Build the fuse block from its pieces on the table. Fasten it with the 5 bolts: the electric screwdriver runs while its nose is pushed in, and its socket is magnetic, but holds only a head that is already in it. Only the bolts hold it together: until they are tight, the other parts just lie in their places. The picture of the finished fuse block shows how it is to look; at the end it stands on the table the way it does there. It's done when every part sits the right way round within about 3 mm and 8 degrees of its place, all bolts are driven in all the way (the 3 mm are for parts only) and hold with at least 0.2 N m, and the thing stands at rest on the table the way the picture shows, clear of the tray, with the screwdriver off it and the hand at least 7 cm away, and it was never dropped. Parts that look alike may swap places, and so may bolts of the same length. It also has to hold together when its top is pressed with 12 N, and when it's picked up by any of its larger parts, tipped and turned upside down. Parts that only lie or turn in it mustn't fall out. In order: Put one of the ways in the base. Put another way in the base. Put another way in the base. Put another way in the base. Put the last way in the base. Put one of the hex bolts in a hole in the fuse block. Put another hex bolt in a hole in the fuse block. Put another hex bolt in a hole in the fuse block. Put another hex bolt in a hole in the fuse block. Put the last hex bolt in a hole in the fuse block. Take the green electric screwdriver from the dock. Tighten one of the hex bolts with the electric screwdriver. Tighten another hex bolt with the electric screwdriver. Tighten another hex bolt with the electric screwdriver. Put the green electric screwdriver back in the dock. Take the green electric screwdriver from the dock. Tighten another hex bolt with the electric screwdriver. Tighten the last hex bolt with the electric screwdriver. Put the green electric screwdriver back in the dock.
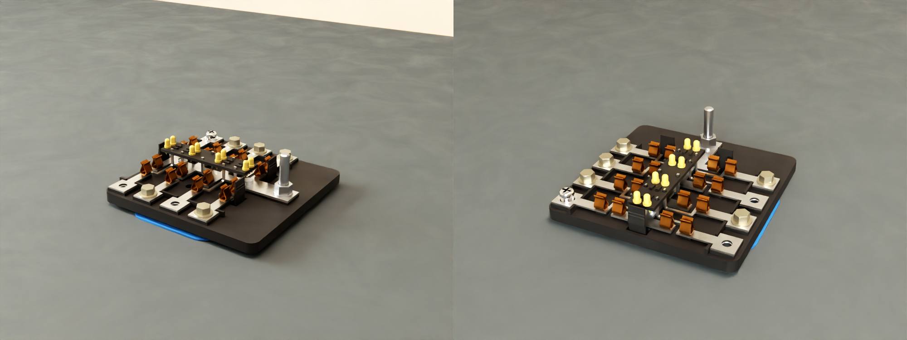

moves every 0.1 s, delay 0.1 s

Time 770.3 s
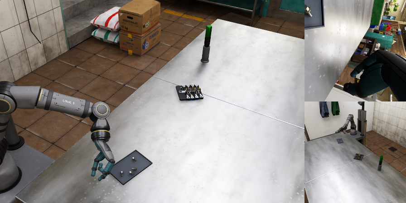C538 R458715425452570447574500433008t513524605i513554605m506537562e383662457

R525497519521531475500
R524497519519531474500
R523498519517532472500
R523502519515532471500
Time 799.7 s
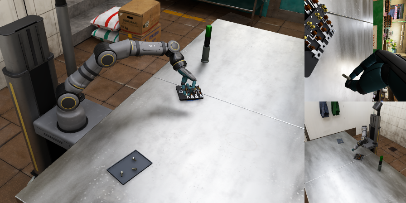C538 R540719549483579441596500472000t513531604i513549606m506537560e449673553

R502501513487481501500
R502501513487481501500
R502501512486481500500
R502500512486480499500
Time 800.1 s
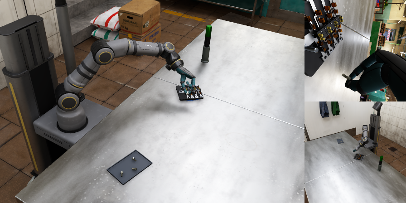C538 R542720553498567426600499497000t513531604i513549606m506537560e445670555

R502501512486480498500
R502501512487480498500
R502502512487481498500
R501502511488482498500
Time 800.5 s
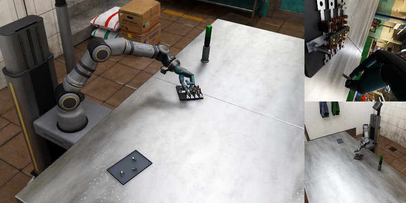C538 R543719557515556418599498516000t513531604i513549606m506537560e442668555

R501505509490485498500
R500508506492489499500
R500511503495493499500
R500511501
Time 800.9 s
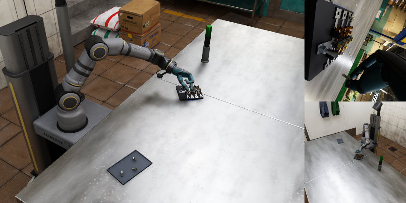C538 R544721560532544416594500535000t513531604i513549606m506537560e440667556

R500508500
hold
hold
hold
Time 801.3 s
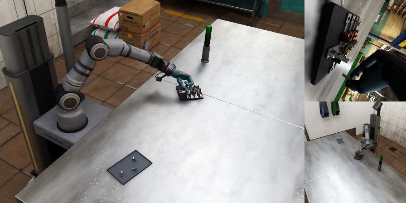C538 R544723561534543416593500537000t513531604i513549606m506537560e440667556

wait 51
R500501499
R499504499
R499507499
R499510499
R499510498
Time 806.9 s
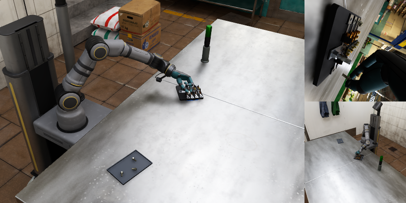C538 R544725561533543416593500537000t513531604i513549606m506537560e441668556

R499509498
R500507498
R500504499
hold
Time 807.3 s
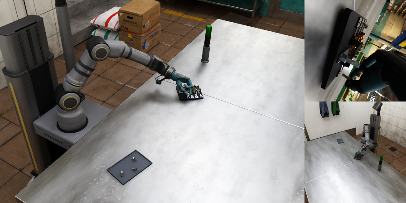C538 R544728561534543416593500537000t513531604i513549606m506537560e441668557

hold
hold
hold
hold
hold
hold
hold
hold
hold
hold
hold
hold
hold
hold
hold
hold
hold
hold
hold
hold
hold
hold
hold
hold
hold
hold
hold
hold
hold
hold
hold
hold
R500500499
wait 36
R501499499
hold
hold
hold
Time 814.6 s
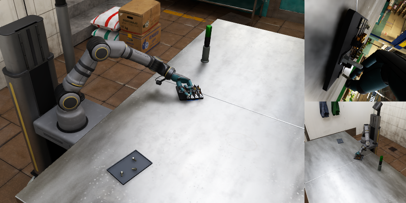C538 R544728560533543416593500537000t513531604i513549606m506537560e442668557

hold
hold
hold
hold
hold
hold
hold
hold
hold
hold
hold
hold
hold
hold
hold
hold
hold
hold
hold
hold
hold
hold
hold
hold
hold
hold
hold
hold
R499500499
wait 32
R500501500
R500505500
R499507500
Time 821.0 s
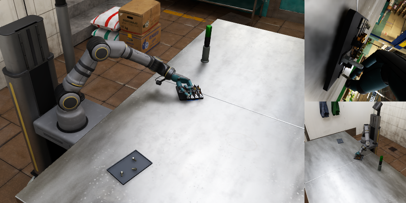C538 R544729561534543416593500537000t513531604i513549606m506537560e442669557

R499506500
Ri500498499
R499503499t500501500
hold
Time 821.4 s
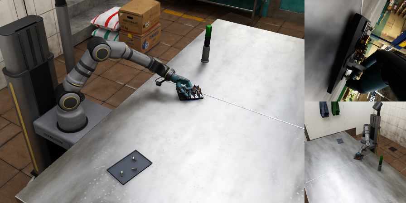C538 R544730561534543416593500537000t513533604i513547605m506537560e442669557

hold
hold
hold
hold
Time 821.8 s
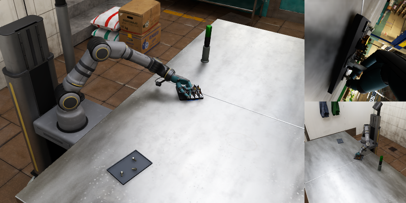C538 R544730561534543416593499537000t512533604i513548605m506537560e442669557

hold
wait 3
Ri500499500
Ri500499500
Rt500499500i500501500
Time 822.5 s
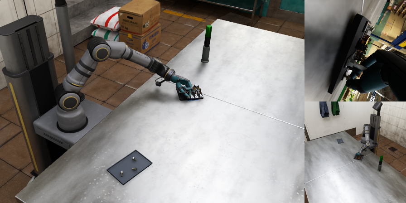C538 R544730561534543416593499537000t512533604i513548605m506537560e442669557

Rt500498500i500501500
Rt500498500
Ri500501500
hold
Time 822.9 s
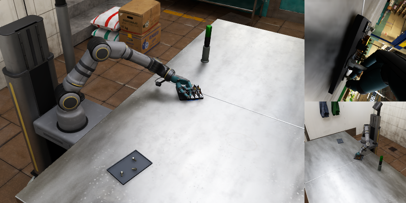C538 R544731561534543416593500537000t512531604i513550606m506537560e442669557

Rt501499500i500500499
hold
Rt500499500
Rt500499500m500500501
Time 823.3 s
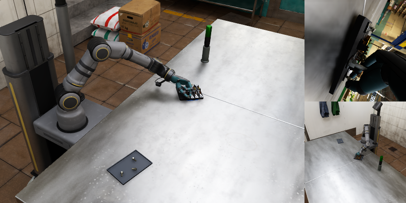C538 R543731561534543416593500537001t512530604i513550605m506537560e442669557

hold
hold
hold
hold
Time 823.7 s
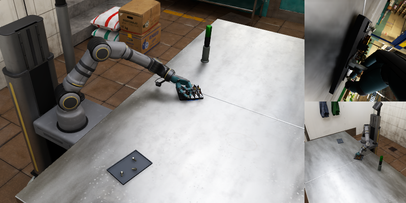C538 R544731561534543416593500537002t512529604i513550605m506537561e442669557

hold
hold
hold
hold
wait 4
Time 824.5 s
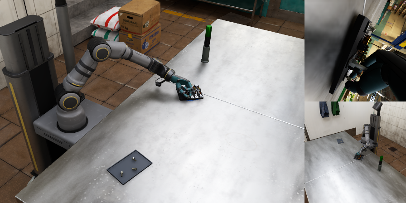C538 R544731561534543416593500537002t512529604i513550605m506537561e442669557

hold
hold
hold
hold
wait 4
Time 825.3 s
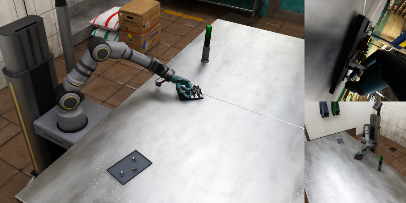C538 R544731561534543416593500537002t512529604i513550605m506537561e442669557

hold
hold
hold
hold
hold
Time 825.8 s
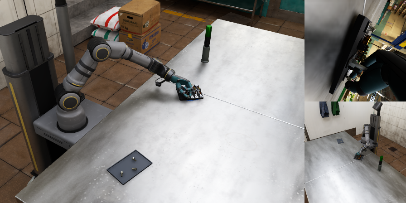C538 R544731561534543416593500537002t512529604i513550605m506537561e442669557

hold
hold
hold
hold
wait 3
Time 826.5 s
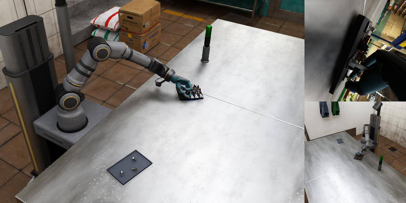C538 R544731561534543416593500537002t512529604i513550605m506537561e442669557

hold
hold
hold
hold
hold
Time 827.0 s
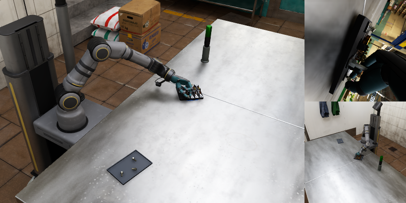C538 R544731561534543416593500537002t512529604i513550605m506537561e442669557

hold
hold
hold
hold
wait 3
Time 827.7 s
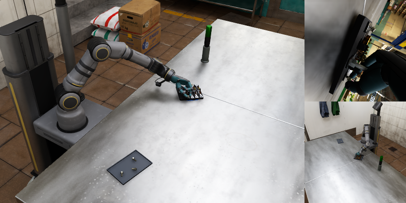C538 R544731561534543416593500537002t512529604i513550605m506537561e442669557

hold
hold
hold
hold
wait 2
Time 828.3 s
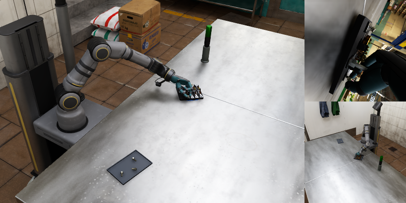C538 R544731561534543416593500537002t512529604i513550605m506537561e442669557

hold
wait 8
R499494502
R498487504
R497475506m500500501
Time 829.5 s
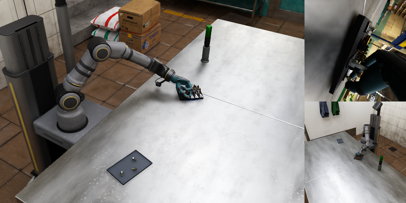C538 R544731561533543416593500537002t512529604i513550605m506537561e442669557

R497466504500501500500t500497500i499503500
R492467492504510500500t500494500i499505500
R486476476508521500500
R480486461512533500500
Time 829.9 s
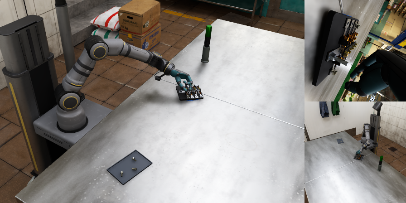C538 R542721561530544415595499533007t512526604i513554605m506537562e439666556

R476493453514539500500
R474496450515542499500
R473499448516543499500
R472499447516544497500
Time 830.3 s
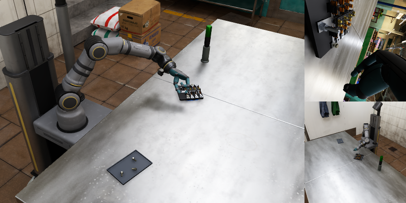C538 R534719548499556417600497497010t512523604i513555605m506537562e440666554

R472498445515544496500
R472497445514544494500
R472497445513544492500
R471498445512544490500
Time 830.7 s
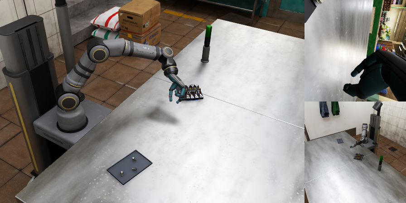C538 R524719532465570437586498450010t512523604i513555605m506537562e442667551

R470498445511543489500
R470498444509543488500
R470498445508543487500
R469498445506543486500
